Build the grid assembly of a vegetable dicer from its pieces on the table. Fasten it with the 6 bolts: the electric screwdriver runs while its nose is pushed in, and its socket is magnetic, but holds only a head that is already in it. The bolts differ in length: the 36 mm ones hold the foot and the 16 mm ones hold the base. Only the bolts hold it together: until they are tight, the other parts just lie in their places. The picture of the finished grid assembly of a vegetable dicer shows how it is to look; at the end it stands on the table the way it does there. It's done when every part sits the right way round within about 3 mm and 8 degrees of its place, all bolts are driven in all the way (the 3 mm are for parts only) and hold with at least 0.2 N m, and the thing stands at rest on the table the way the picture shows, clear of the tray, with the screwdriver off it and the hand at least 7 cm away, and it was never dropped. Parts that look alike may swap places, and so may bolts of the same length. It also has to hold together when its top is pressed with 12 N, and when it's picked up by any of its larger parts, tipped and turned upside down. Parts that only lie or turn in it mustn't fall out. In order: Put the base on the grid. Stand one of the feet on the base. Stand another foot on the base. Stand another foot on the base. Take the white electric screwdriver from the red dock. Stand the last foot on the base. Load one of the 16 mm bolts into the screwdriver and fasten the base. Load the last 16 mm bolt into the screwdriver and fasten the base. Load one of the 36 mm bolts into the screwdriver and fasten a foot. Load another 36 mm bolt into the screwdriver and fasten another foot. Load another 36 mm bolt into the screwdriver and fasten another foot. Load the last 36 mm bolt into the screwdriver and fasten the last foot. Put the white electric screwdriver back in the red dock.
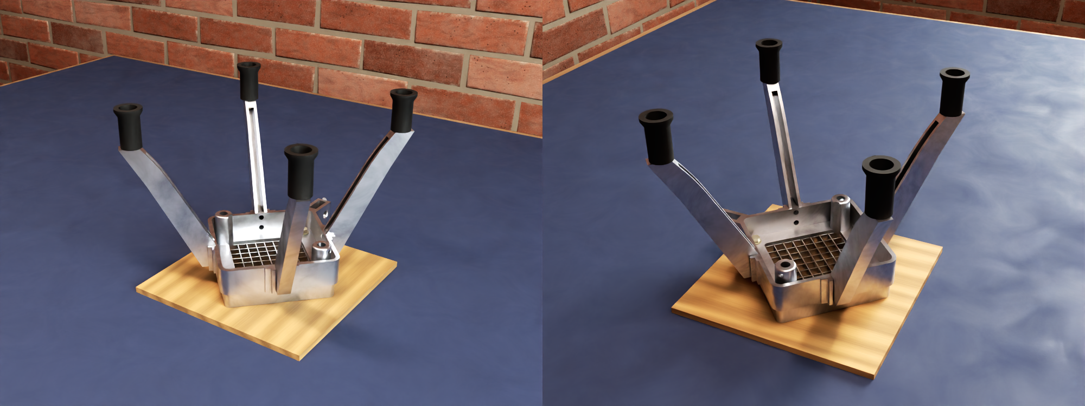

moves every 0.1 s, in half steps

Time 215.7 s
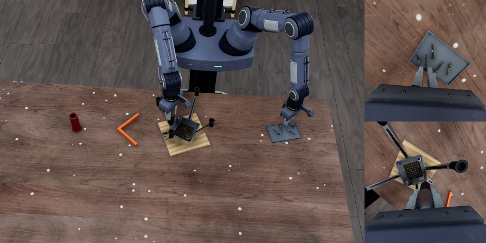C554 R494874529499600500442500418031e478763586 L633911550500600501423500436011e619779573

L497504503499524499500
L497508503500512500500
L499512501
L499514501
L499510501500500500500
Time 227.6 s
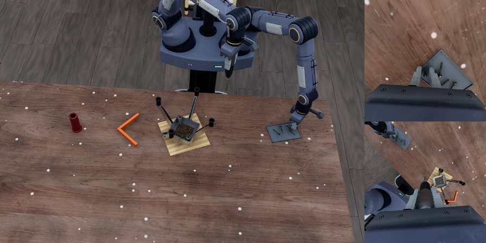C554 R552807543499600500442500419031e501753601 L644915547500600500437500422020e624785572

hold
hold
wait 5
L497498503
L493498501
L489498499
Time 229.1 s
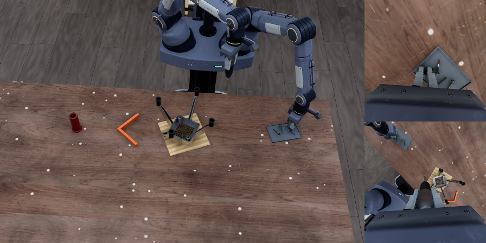C554 R552807543499600500442500419031e501753601 L641915547500600500437500422009e623784571

L499504501
L499502501
L499500501
hold
L499500501500500500491
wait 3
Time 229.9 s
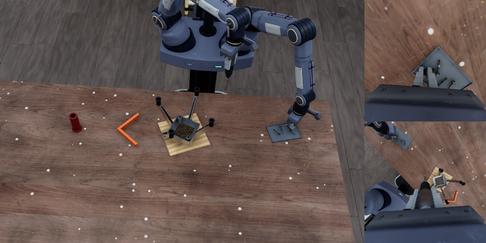C554 R552807543500600500442500419031e501753601 L641916547500600500437500422009e623785571

hold
hold
hold
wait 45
L500498503
R508496500 L500488503
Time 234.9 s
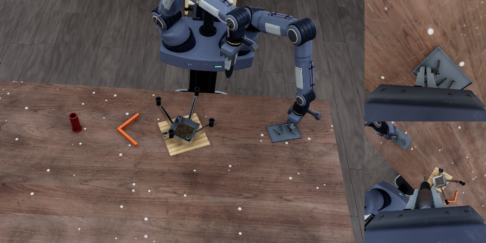C554 R553807543499600500442500419031e501753601 L641916547500600500437500422004e623785571

R526494498 L500472503
R547494498 L493448501500498506500
R565492497 L484426501501494513500
R562502497 L469416499503488527500
R547514498 L453414496505482541500
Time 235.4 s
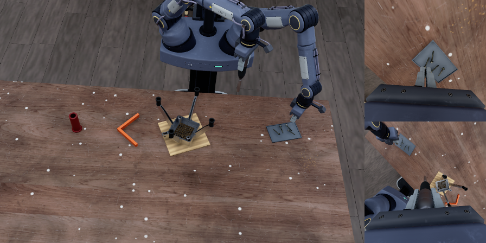C554 R566807541499600500442500419031e512759597 L637900546486599501443493418004e623775579

R524520500 L436416496508478547500
R507518502 L424422494509478549500
R497514503 L413428493510480550500
R494508503 L410436493512480552500
R497502503 L406440491515480552500
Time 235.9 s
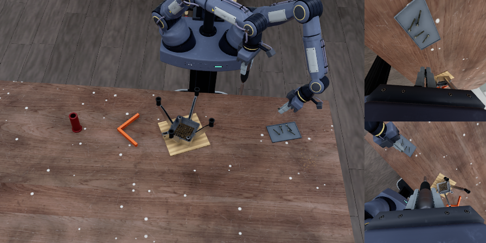C554 R569811541500600500442500419031e514760596 L616881544445583503466481408004e627770587

L401442490516482550500
R497498503 L399444490518484549500
L397446491519484550500
L401450493522486551500
L401452493522488551500
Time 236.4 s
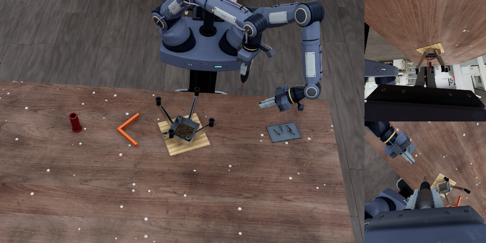C554 R568812541500600500442500419031e514760596 L593868542416554505485487402004e629774585

L404454496522490548500
L409458499521492543500
L422466501517494533500
L438472503510496520500
L455480504504498510500
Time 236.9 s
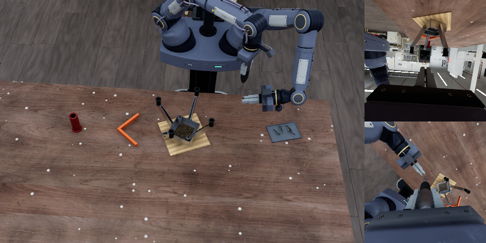C554 R569812541500600500442500419031e514760596 L570858541403522505494500400004e630779580

L471486504
L481490503
L489494502500500500500
hold
L497498503
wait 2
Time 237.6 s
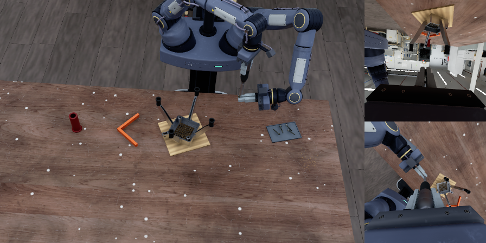C554 R569812541500600500442500419031e514760596 L567856541402521505495500400004e629778580

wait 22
R497502506
R494512508
R494514508
R496510504
R497506503500496500500
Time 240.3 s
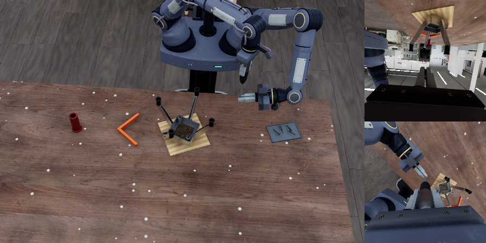C554 R568814542500600500442500419031e512759597 L567856541402521505495500400004e629778580

R497506503500490500500
R497504503500472500500
R497502503500450500500
R497500503500432500500
R497500503500418500500
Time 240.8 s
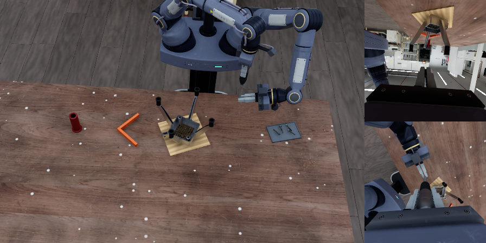C554 R568815542499600500472500404031e511760595 L567857541402521505495500400004e629778580

R497500503500410500500
R497500503500408500500
R499500501500410500500
R499498501500408500500
R497498503500416500500
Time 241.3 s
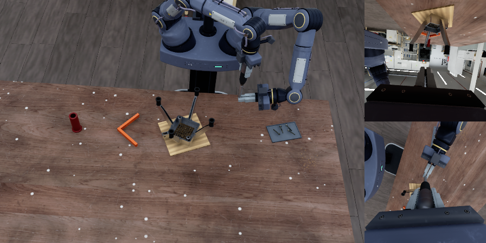C554 R568816541499600500553501415031e508761592 L567856541402521505495500400004e629778580

R497498503500430500500
R497498503500452500500
hold
R497498503500496500500
hold
hold
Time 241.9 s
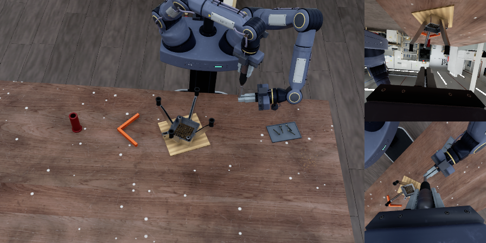C554 R567816541499600500579501439031e507762590 L567856541402521505495500400004e629778580

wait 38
L499498501500500500514
L499498501500500500511
hold
hold
hold
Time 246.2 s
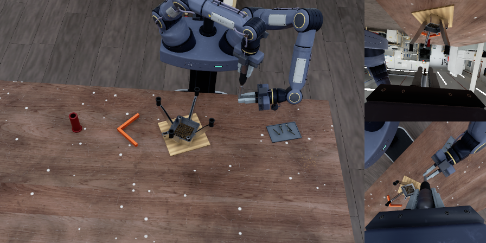C554 R567816541499600500579501439031e507762590 L567856541402521505495500400015e629778580

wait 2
L507498502
L521498502
L541500500497500497500
L555502501495502494500
R489500502 L562508503485504487500
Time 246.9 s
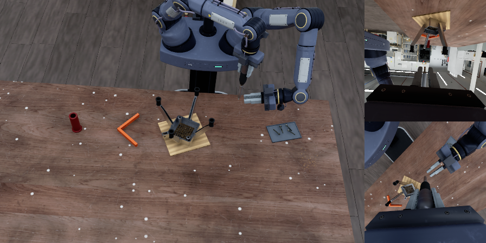C554 R567816541499600500579501439031e507762590 L573857541403522505495499400015e631778581

R476508500 L561514501474508475500
R453518499 L558518501468512467500
R431526498 L558520501465514464500
R415530499e440478514 L557524503466516463500
R407534499 L556528505468518465500
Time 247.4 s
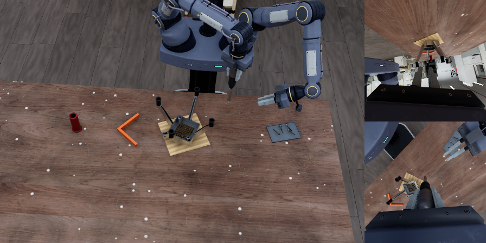C554 R557821540499600500579501439031e496758592 L590861541412546505483477404015e630773587

R401540498 L556532508469520463500
R404544498500500500500 L555536507470522465500
R411552500 L551538505472524463500
R418564502 L552540504472526463500
R432576503500500500500 L551542505475528463500
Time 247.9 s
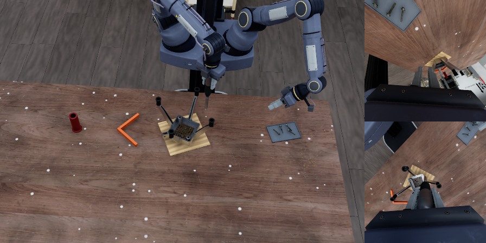C554 R531836540499600500579501439031e481755595 L606872542435576504451462422015e629769589

R450582502 L551546505478528464500
R473580500 L546548506480530464500
R489574502 L546552506482532462500
R497558503 L541554506482532462500
R497542503 L537556505485532462500
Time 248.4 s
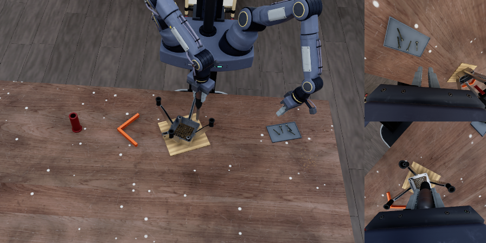C554 R524857539499600500579500439031e479759590 L619886543464593502421470447015e627769587

R497532503 L532558506488534463500
R497528503 L528558504490534463500
R500524503 L522560504493532466500
R500518503 L517562504494528470500
R499512501 L511558503497518479500
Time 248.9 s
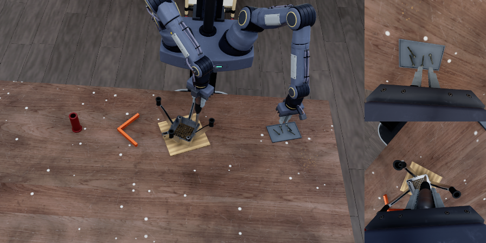C554 R524865539499600500579500439031e480762587 L626901543492600501404493473015e620774578

R497506503 L506550503499508487500
R497502503 L501536501
L499524501
L499514501
L499508501
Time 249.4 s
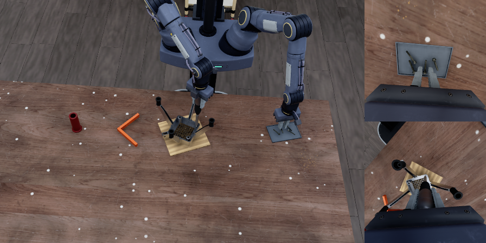C554 R524866539499600500579500439031e480762586 L627912544500600500402500479015e618781571

hold
L499500501
hold
hold
L499498501500502500500
hold
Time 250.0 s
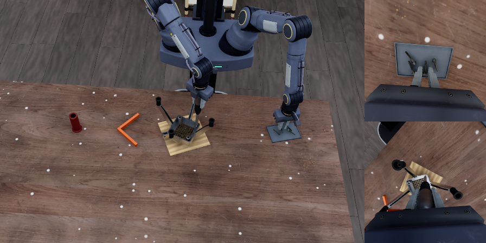C554 R524866539499600500579500439031e480762586 L627913543500600500402500479015e618781571

hold
L500498503
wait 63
R500502503 L499500501
R500506503 L500504500
R499508501 L500506500
R499506501 L499506501
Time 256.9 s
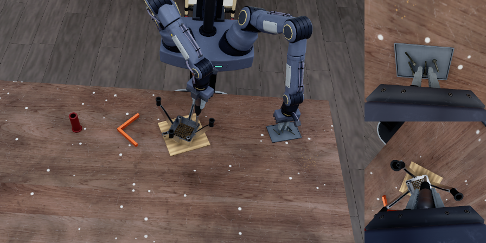C554 R524868539499600500579500439031e481763586 L627914543500600500402500480015e618782571

R497504503 L498506504
R497502503 L500506503
R497502503 L499506501
R499502501 L499508501
R499504501
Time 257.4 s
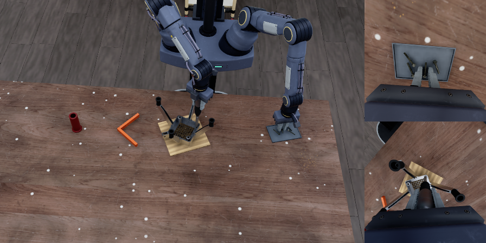C554 R524869539500600500579500439031e481763585 L627916543500600500402500480015e618784570

R499506501
R500506503
R500504503
hold
R497500503
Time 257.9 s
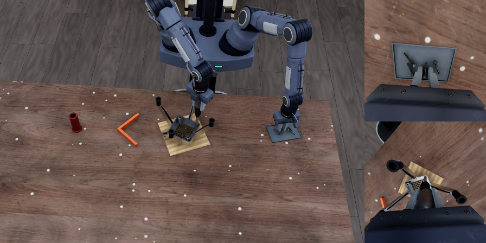C554 R524871539499600500579501439031e482764584 L627916543500600500402500480015e618784570

hold
R499496501
hold
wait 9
R498498504
R497498506
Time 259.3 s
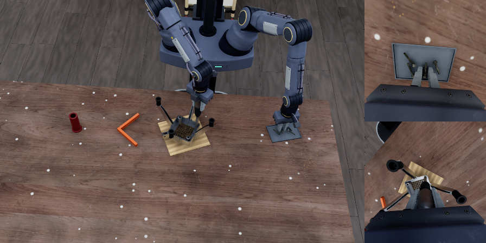C554 R524871539499600500579500439031e482764584 L627916543500600500402500480015e618784570

R496498504
R496498504
R497498503
R500500500
R501500499
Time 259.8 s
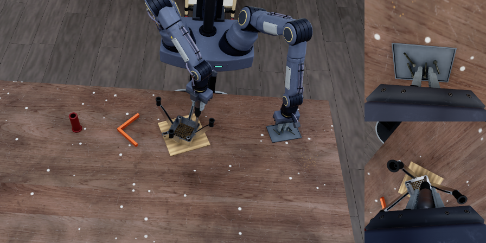C554 R524871540500600500579500439031e481764584 L627916543500600500402500480015e618784570

hold
hold
R497500503
hold
hold
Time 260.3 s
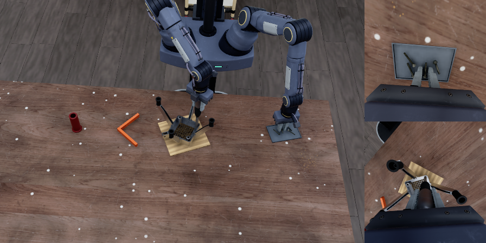C554 R524871539499600500579501439031e481764584 L627916543500600500402500480015e618784569

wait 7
R497502503 L499498501500500500485
R497504503
R499508501
R499510501
R499510501
hold
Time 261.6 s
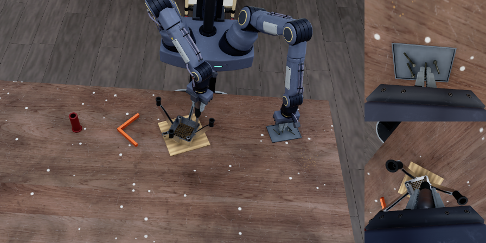C554 R524872539499600500579501439031e482765583 L627916543500600500402500480004e618784569

hold
R499508501
hold
hold
R497508503
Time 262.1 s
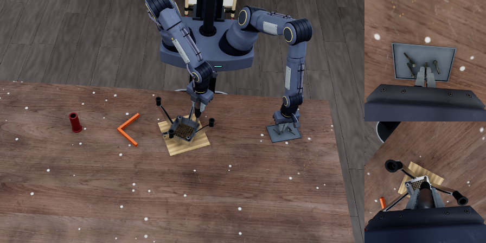C554 R524872539499600500579501439031e482765583 L627916543500600500402500480004e618784569

hold
hold
R499508501
hold
R499508501
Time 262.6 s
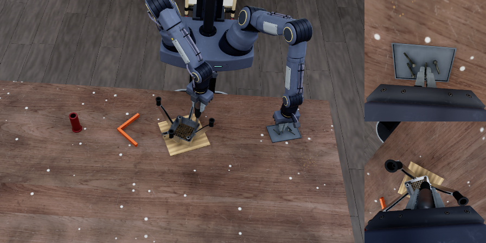C554 R524873539499600500579501439031e482765583 L627916543500600500402500480004e618784569

hold
R497510503
hold
hold
hold
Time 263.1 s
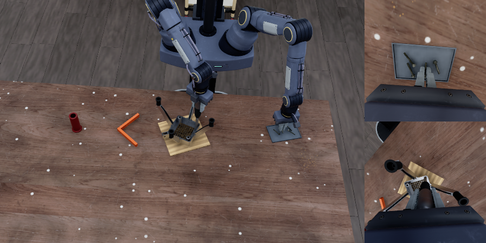C554 R524873539500600500579500439031e482765583 L627916543500600500402500480004e618784569

R499510501
hold
hold
hold
hold
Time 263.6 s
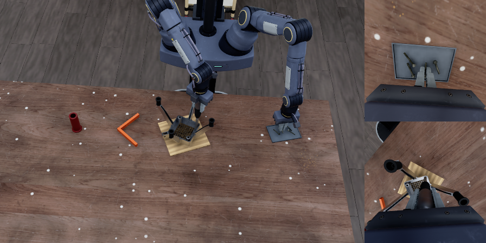C554 R524873539499600500579501439031e482765583 L627916543500600500402500480004e618784569

R497510503
hold
hold
hold
hold
